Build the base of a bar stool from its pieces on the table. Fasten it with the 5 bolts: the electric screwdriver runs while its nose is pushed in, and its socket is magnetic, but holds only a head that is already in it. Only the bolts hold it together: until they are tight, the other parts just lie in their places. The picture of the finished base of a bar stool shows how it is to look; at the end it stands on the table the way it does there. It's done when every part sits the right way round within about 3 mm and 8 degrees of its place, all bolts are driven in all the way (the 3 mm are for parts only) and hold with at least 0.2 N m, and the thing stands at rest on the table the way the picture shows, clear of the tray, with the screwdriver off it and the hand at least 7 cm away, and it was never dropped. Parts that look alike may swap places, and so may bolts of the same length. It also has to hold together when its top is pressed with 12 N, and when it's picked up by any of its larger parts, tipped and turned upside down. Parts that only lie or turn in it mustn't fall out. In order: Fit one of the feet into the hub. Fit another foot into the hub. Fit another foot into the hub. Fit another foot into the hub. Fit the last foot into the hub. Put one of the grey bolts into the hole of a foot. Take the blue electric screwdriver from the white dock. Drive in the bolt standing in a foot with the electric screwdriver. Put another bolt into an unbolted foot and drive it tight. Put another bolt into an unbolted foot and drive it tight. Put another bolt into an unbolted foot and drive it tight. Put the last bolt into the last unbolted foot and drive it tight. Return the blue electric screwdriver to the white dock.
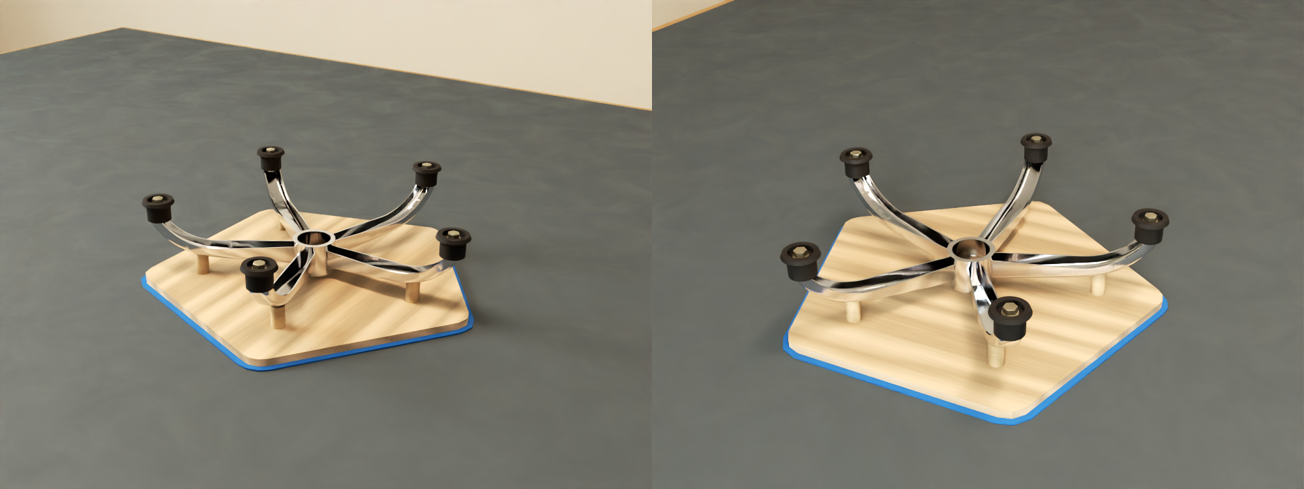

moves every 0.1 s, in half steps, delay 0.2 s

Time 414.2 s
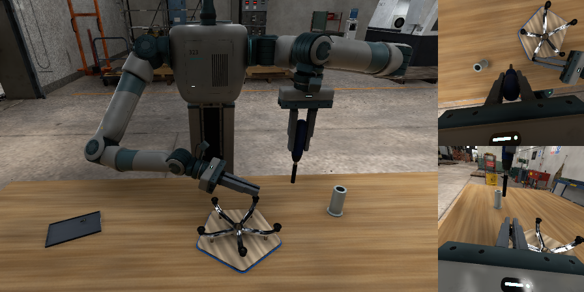C527 R531624410593525472471500404009e391614463 L557587410500600500400500498031e630534452

R498504502
R498502502
R498502502
hold
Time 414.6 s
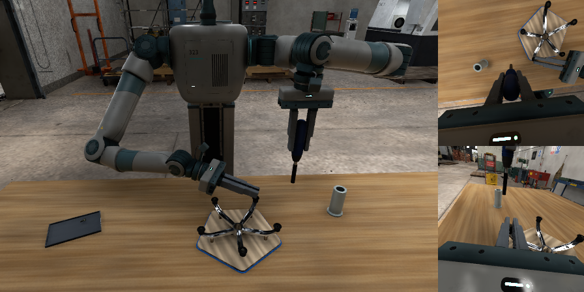C527 R531625410593525472471500404009e391614464 L557587410500600500400500498031e630534452

hold
hold
R498498502
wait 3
R498500502
R498502502500500500514
R498502504500500500507
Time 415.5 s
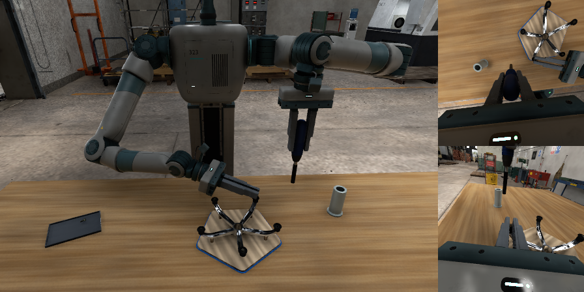C527 R531626410593525472471500404009e391614464 L557587410500600500400500498031e630534452

hold
hold
R498498502
R492498504
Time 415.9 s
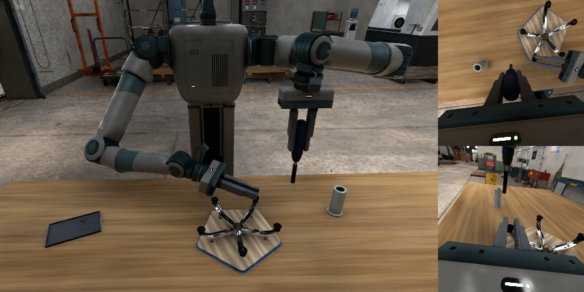C527 R531626410593525472471500404016e391614464 L557587410500600500400500498031e630534452

R490498504
R490500504
R494504504
R496510504
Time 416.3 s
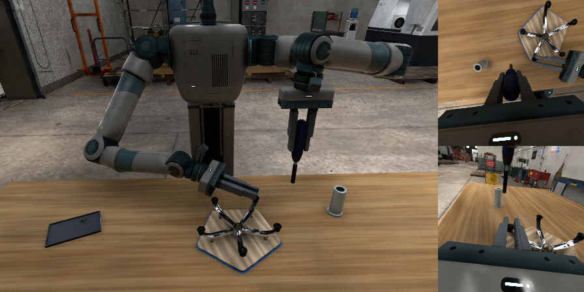C527 R530626410593525472471500404016e390613464 L557587410500600500400500498031e630534452

R498512502
R498516502
R498518502
hold
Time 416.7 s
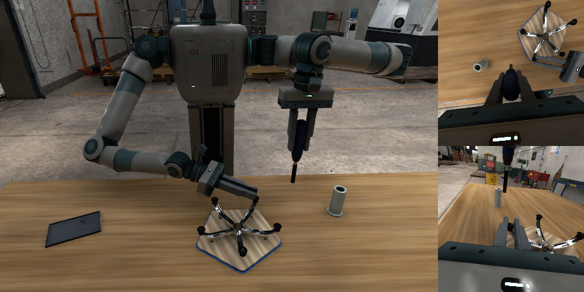C527 R530626411593524472471500404016e389613464 L557587410500600500400500498031e630534452

R498518502
hold
hold
hold
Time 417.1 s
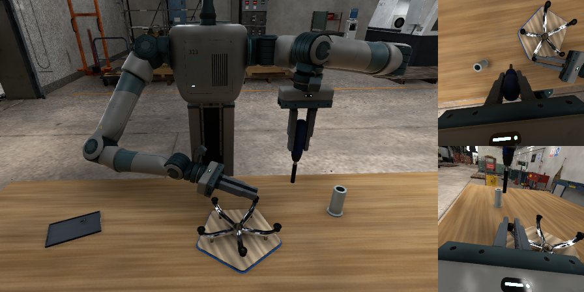C527 R530626410593522471471500404016e389613464 L557587410500600500400500498031e630534452

hold
hold
hold
hold
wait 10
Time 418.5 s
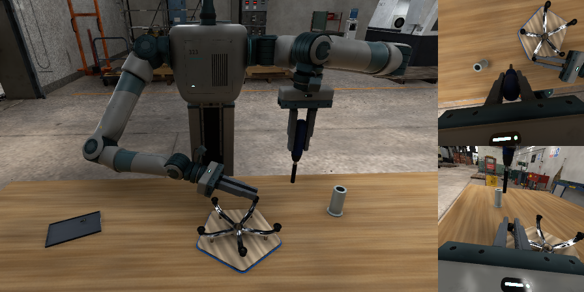C527 R530626410593522472471500404016e389613464 L557587410500600500400500498031e630534452

hold
hold
hold
hold
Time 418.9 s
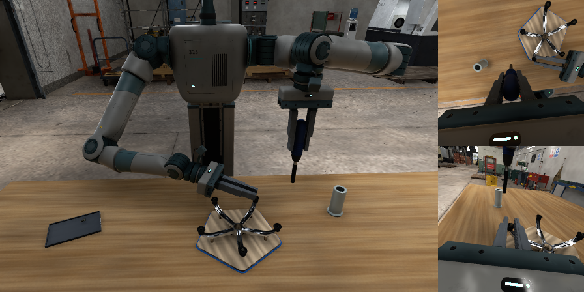C527 R530626410593522472471500404016e389613464 L557587410500600500400500498031e630534452

hold
hold
hold
hold
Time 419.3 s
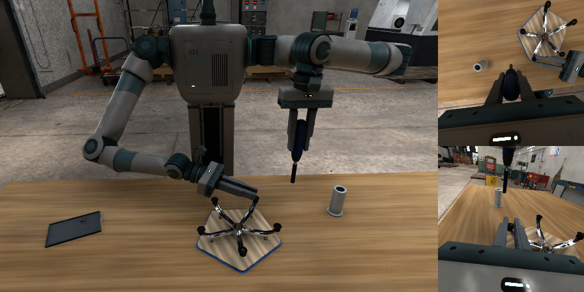C527 R530626410593522472471500404016e389613464 L557587410500600500400500498031e630534452

hold
hold
hold
hold
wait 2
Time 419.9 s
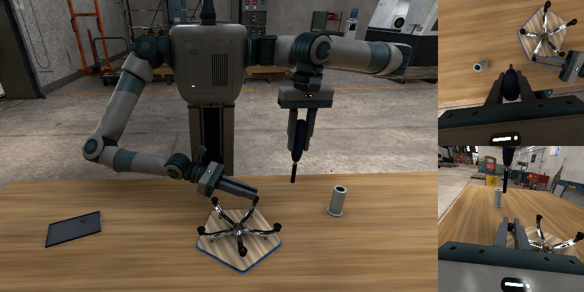C527 R530626410593522472471500404016e389613464 L557587410500600500400500498031e630534452

hold
hold
hold
hold
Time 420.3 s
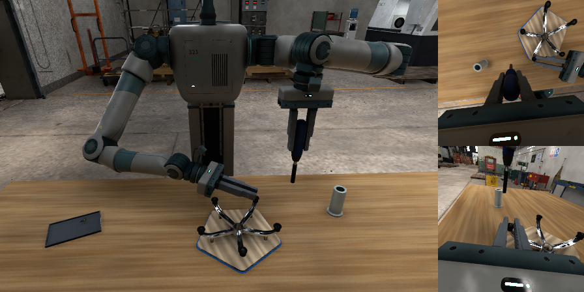C527 R530626410593522472471500404016e389613464 L557587410500600500400500498031e630534452

hold
hold
hold
hold
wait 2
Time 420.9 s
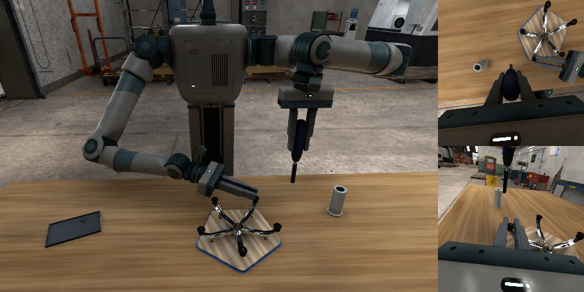C527 R530626410593522472471500404016e389613464 L557587410500600500400500498031e630534452

hold
hold
hold
hold
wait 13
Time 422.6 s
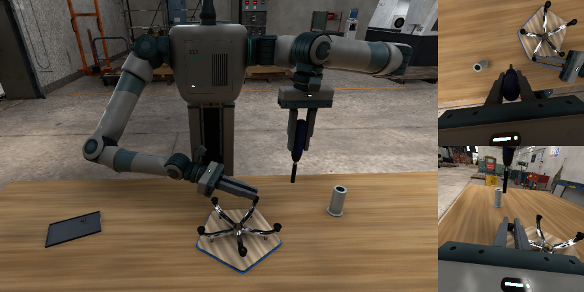C527 R530626410593522471471500404016e389613464 L557587410500600500400500498031e630534452

hold
hold
hold
hold
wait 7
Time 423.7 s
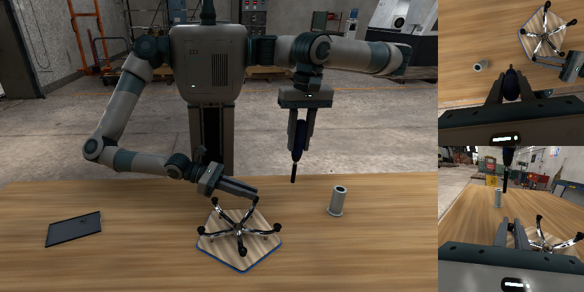C527 R530626410593522471471500404016e389613464 L557587410500600500400500498031e630534452

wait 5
L486500500
L466504498
L440510493
L420516491
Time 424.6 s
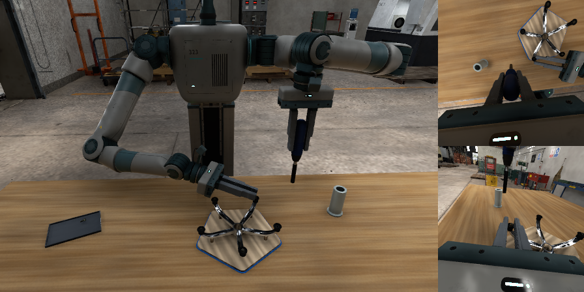C527 R530626410593522471471500404016e389613464 L556587410500600500400500498031e629534451

L416522493
L420524495
L434526499
L442526501
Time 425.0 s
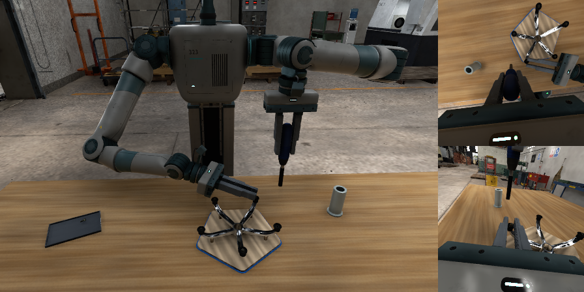C527 R530626410593522472471500404016e389613464 L543591409500600500400500498031e619536442

L454524503
L466520504
L480514504
hold
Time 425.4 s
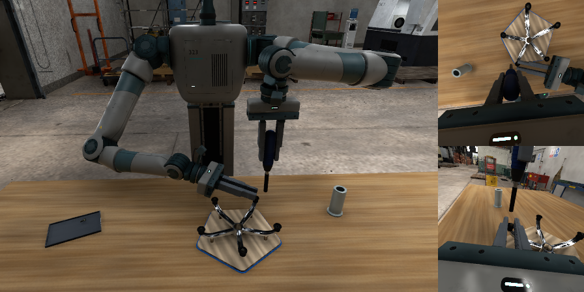C527 R530626410593522471471500404016e389613464 L535595409500600500400500498031e613538437

hold
hold
hold
hold
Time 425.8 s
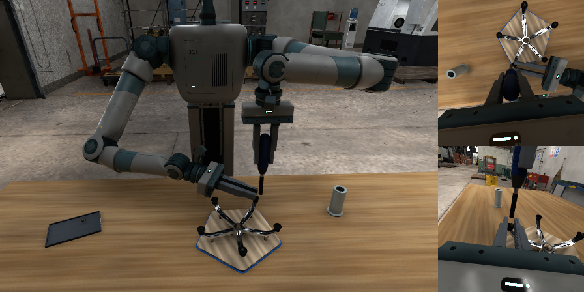C527 R530626410593522471471500404016e389613464 L533597409500600500400500498031e613539437

hold
hold
hold
hold
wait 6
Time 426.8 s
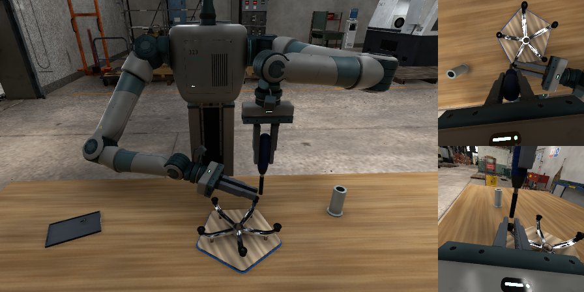C527 R530626410593522471471500404016e389613464 L533597409500600500400500498031e613539437

hold
hold
hold
hold
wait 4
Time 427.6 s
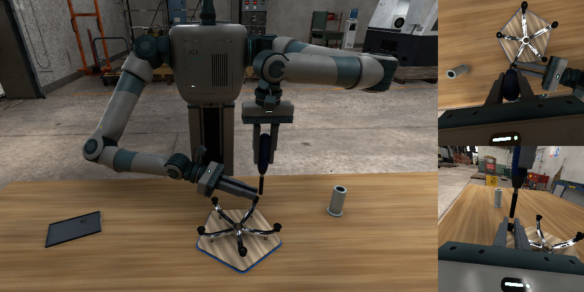C527 R530626410593522471471500404016e389613464 L533597409500600500400500498031e613539437

hold
L494498502
L484500506
L478504508
L480506508
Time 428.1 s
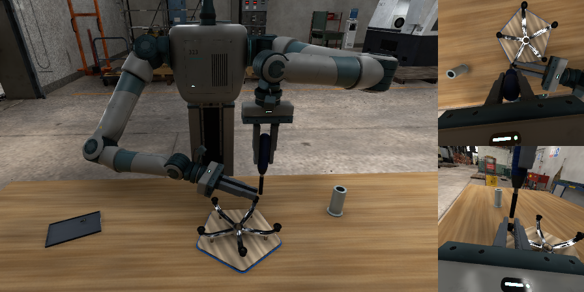C527 R530626410593522471471500404016e389613464 L532597409500600500400500498031e612539437

L486512506
L494516502
L498522502
L500524500
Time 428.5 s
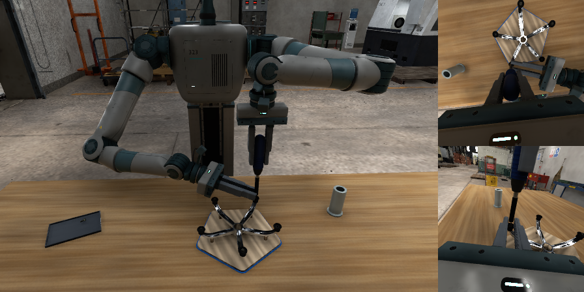C527 R530626410593522471471500404016e389613464 L529599410500600500400500498031e610541435

L500524502
hold
L500512502
hold
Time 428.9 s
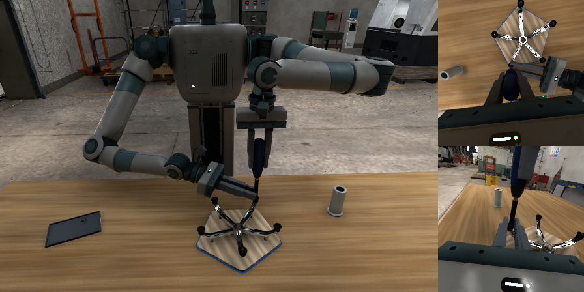C527 R530626410593522471471500404016e389613464 L529601410500600499400500498031e610542435

hold
L500510502
hold
hold
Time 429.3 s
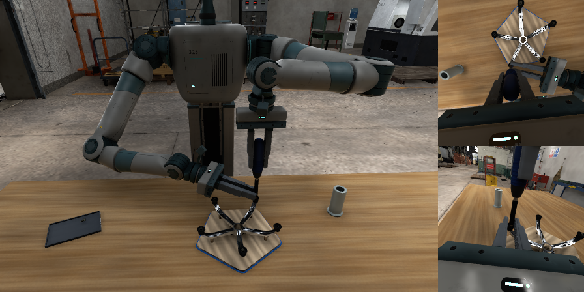C527 R530626410593522471471500404016e389613464 L529601410500600500400500498031e610542435

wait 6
L500512502
hold
hold
L500510504
hold
hold
L500512502
hold
hold
hold
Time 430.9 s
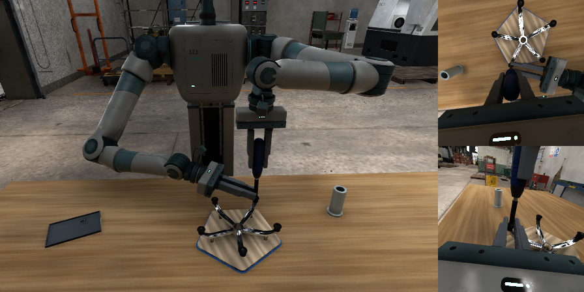C527 R530626410593522471471500404016e389613464 L529601410500600499400500498031e610542435

hold
hold
L502510502
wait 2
L500512504
hold
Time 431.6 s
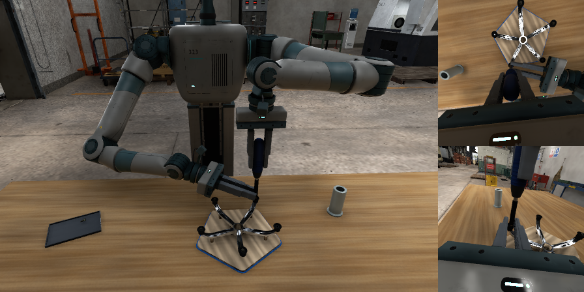C527 R530626410593522471471500404016e389613464 L529601410500600500400500498031e610542435

hold
hold
L500510502
hold
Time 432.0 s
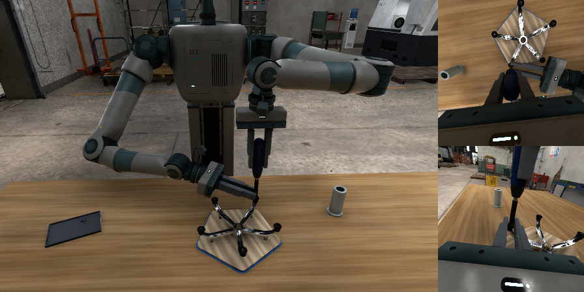C527 R530626410593522471471500404016e389613464 L529601410500600499400500498031e610542435

L500512502
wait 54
L500506502
L500498502
L500488502
L502480502
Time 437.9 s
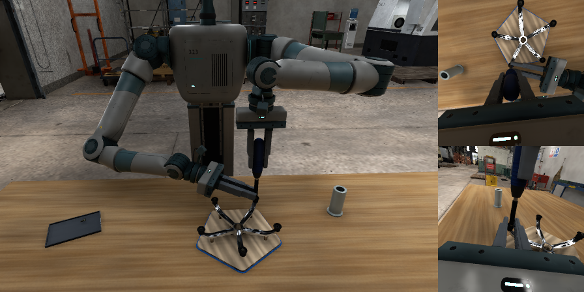C527 R530626410593522471471500404016e389613464 L529601410500600499400500498031e610542435

L504478500
L512474498
L516478496
L520488496
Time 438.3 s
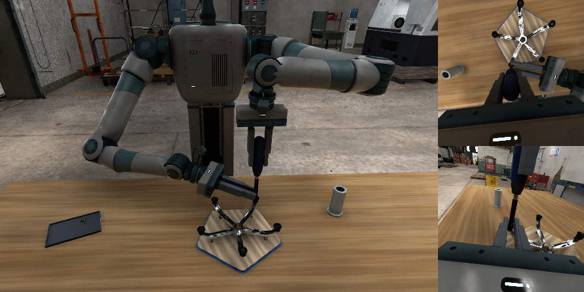C527 R530626410593522471471500404016e389613464 L530598410500600500400500498031e610540435

L518496496
hold
hold
hold
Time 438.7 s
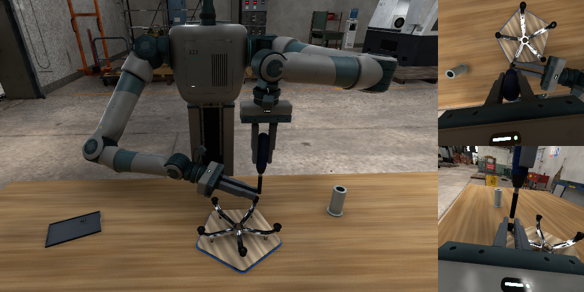C527 R530626410593522471471500404016e389613464 L533596409500600500400500498031e612539437

hold
hold
hold
hold
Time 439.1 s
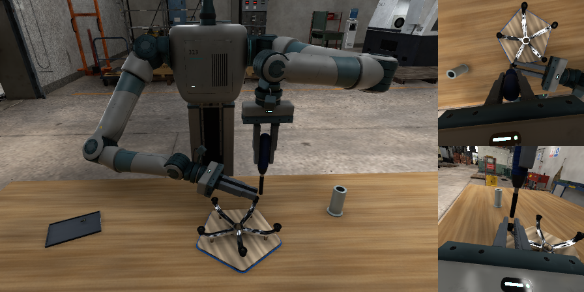C527 R530626410593522471471500404016e389613464 L533596409500600500400500498031e612539437

hold
hold
hold
hold
hold
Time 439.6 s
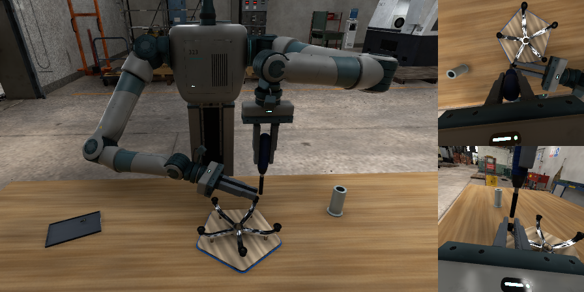C527 R530626410593522471471500404016e389613464 L533596409500600500400500498031e612539437

hold
hold
hold
hold
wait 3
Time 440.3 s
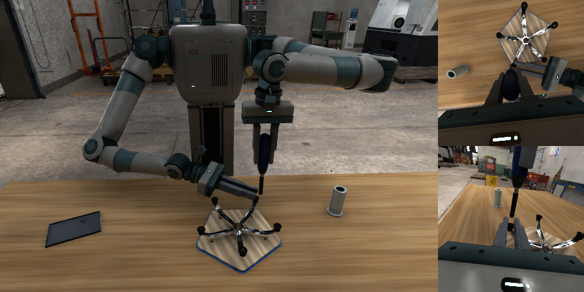C527 R530626410593522471471500404016e389613464 L533596409500600500400500498031e612539437

hold
hold
hold
hold
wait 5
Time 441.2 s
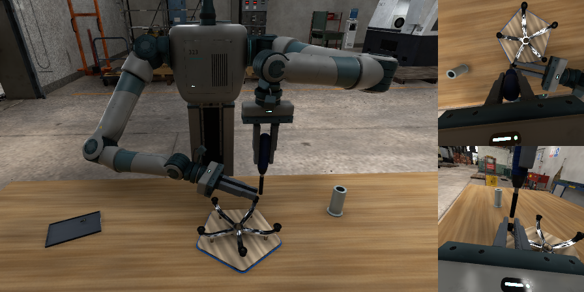C527 R530626410593522471471500404016e389613464 L533596409500600500400500498031e612539437

hold
hold
hold
hold
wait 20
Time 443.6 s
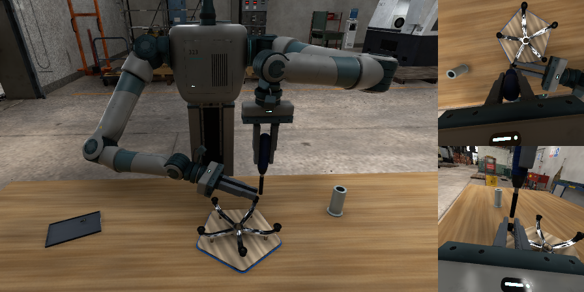C527 R530626410593522471471500404016e389613464 L533596409500600500400500498031e612539437

hold
hold
hold
hold
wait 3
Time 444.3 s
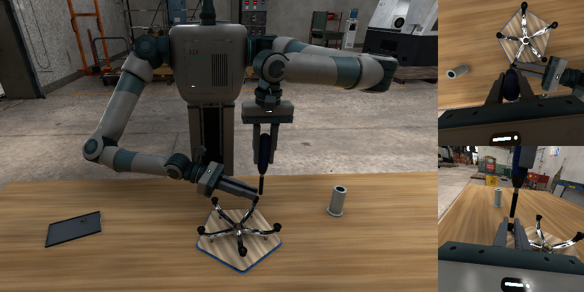C527 R530626410593522471471500404016e389613464 L533596409500600500400500498031e612539437

hold
hold
hold
hold
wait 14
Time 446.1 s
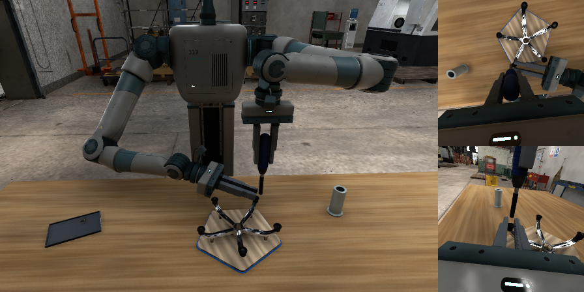C527 R530626410593522471471500404015e389613464 L533596409500600500400500498031e612539437

hold
hold
hold
hold
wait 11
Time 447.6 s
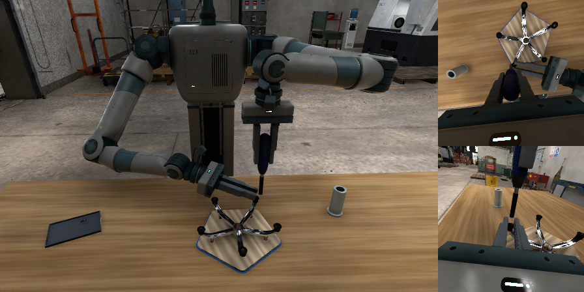C527 R530626410593522471471500404015e389613464 L533596409500600500400500498031e612539437

hold
hold
hold
hold
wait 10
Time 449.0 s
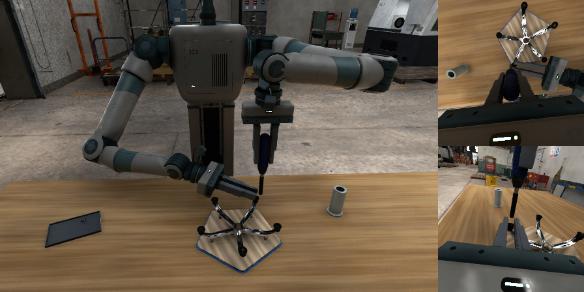C527 R530626410593522471471500404015e389613464 L533596409500600500400500498031e612539437

hold
hold
hold
hold
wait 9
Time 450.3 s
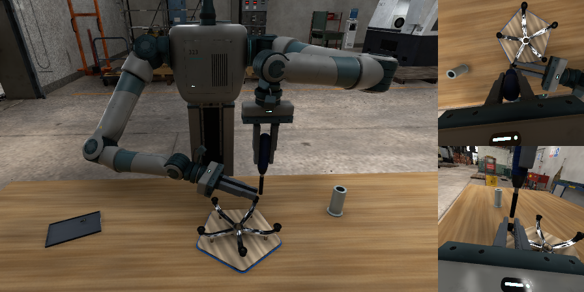C527 R530626410593522471471500404015e389613464 L533596409500600500400500498031e612539437

hold
hold
hold
hold
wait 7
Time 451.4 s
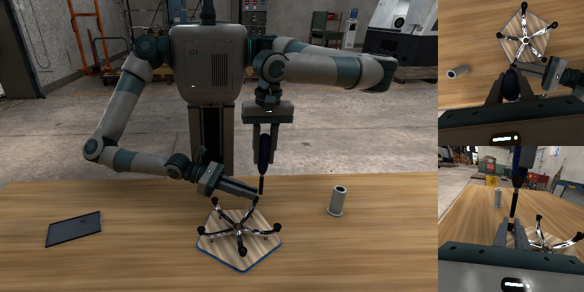C527 R530626410593522471471500404015e389613464 L533596409500600500400500498031e612539437

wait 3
L492498504
L480500506
L474504508
L480510506
L490512504
